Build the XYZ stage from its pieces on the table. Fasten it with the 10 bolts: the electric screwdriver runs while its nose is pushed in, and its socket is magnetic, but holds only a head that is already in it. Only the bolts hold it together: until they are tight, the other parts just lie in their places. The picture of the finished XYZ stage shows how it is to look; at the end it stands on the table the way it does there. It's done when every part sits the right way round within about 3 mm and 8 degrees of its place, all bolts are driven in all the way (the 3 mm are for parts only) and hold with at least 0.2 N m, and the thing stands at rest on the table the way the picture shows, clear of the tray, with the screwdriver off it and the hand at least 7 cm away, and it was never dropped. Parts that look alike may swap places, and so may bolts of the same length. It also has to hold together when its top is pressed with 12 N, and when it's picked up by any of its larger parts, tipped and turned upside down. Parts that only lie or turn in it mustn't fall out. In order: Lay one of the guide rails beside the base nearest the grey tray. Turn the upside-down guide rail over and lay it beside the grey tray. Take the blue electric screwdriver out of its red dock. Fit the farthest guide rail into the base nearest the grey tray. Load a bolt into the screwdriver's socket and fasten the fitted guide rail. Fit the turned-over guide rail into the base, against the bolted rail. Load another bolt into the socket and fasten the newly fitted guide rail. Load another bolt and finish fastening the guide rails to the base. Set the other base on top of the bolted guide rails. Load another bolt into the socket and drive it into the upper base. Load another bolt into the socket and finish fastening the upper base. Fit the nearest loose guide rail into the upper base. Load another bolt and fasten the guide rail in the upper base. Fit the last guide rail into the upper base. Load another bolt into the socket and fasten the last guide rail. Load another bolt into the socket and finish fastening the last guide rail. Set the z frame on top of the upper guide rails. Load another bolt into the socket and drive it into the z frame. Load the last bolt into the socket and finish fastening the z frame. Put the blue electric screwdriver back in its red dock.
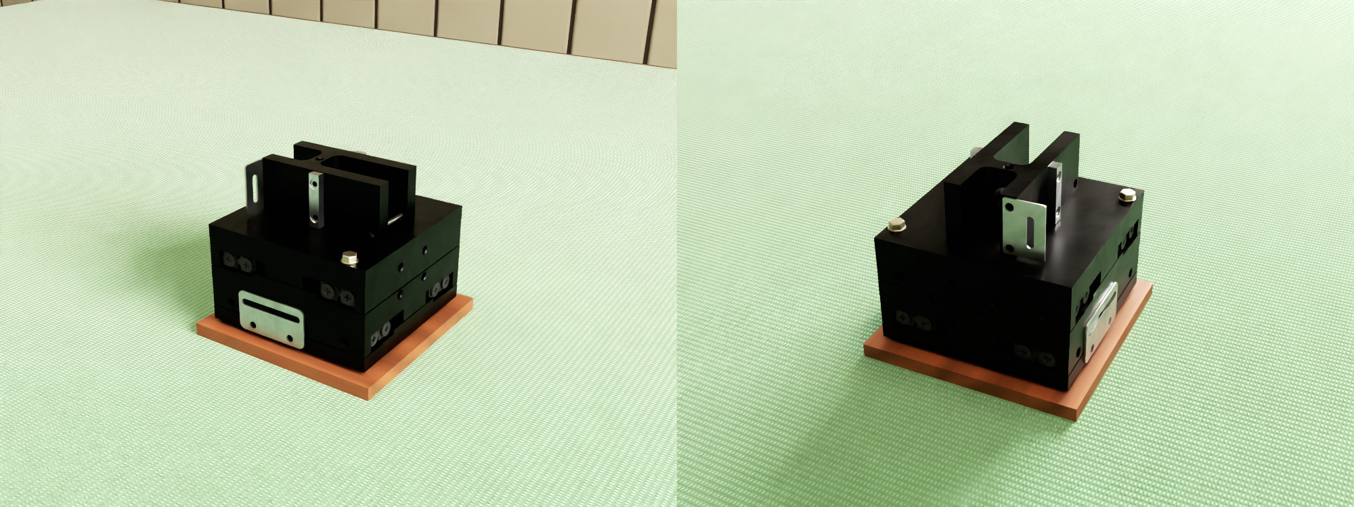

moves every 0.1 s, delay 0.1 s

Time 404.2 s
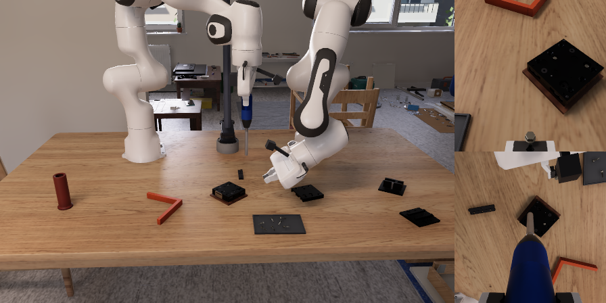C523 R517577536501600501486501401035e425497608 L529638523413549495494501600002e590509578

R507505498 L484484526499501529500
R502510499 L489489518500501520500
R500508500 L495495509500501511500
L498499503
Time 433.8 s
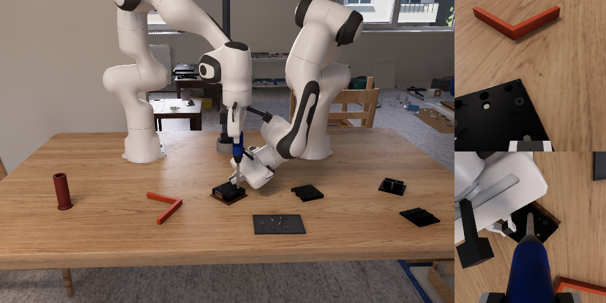C523 R509607530502600503486503401035e429499598 L503650542415541466463500593000e581519567

R500505500
R500506500
R500507500
hold
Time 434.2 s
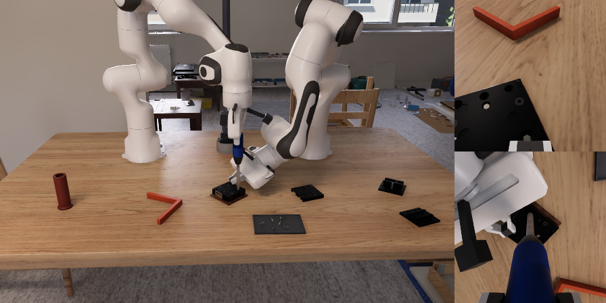C523 R509609530502600503487503401035e430500597 L503650542415541466463500593000e581519567

hold
R499505500
R499506500
hold
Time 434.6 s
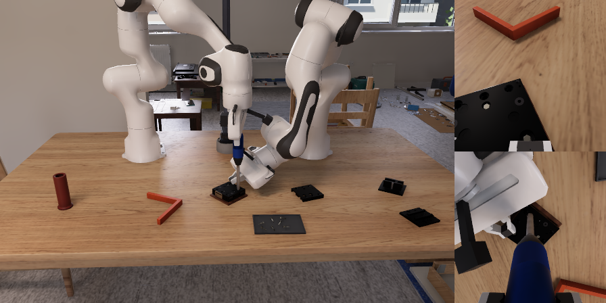C523 R509609529502600504487504401035e430500597 L503650542415541466463500593000e581519567

hold
hold
hold
hold
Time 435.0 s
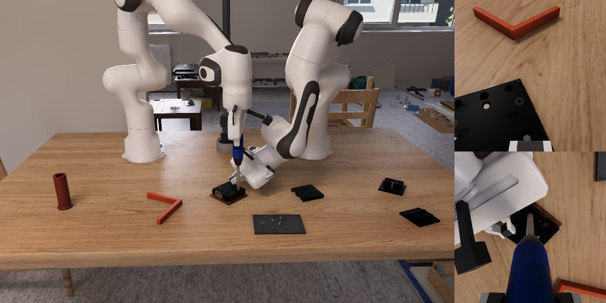C523 R509609529502600504487504401035e430500596 L503650542415541466463500593000e581519567

R499506501
hold
hold
R499506500
